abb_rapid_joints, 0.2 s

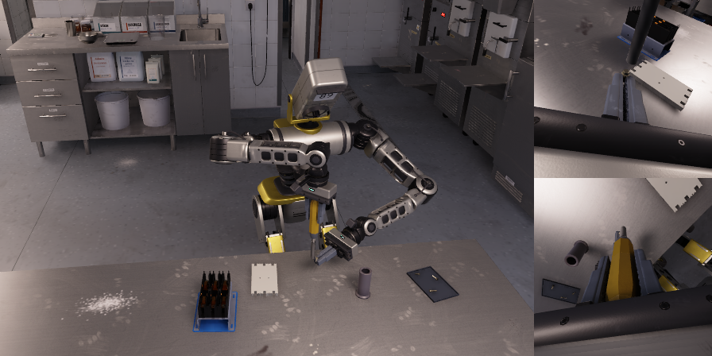R joints 119 31 -101 90 -65 95 109, 451 -126 1027, 0 0 -100, -78 -63 0, 30. L joints 59 31 -87 103 -143 8 25, 445 -101 853, 33 -91 -23, -94 -34 1, 3. Torso joints 325. Base. Camera 1615 -610 1864, -84 24 -49, 28 96 0
T_ROB_R: MoveAbsJ [119.2,31.1,-101.1,90.5,-65.3,94.6,108.9], vmax, fine, tool0;
T_ROB_R: g_MoveTo 29.8;
T_ROB_L: MoveAbsJ [58.9,30.9,-86.9,103.4,-142.8,8.0,25.2], vmax, fine, tool0;
T_ROB_L: g_MoveTo 2.9;
Set_torso [325.2];
Set_base [0.0,0.0,0.0];

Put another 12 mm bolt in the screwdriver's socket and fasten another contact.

T_ROB_R: MoveAbsJ [119.3,31.1,-101.0,90.5,-65.3,94.7,108.9], vmax, fine, tool0;
T_ROB_R: g_MoveTo 0.0;
T_ROB_L: MoveAbsJ [57.8,27.5,-86.1,100.2,-143.6,8.2,24.2], vmax, fine, tool0;
T_ROB_L: g_MoveTo 0.0;
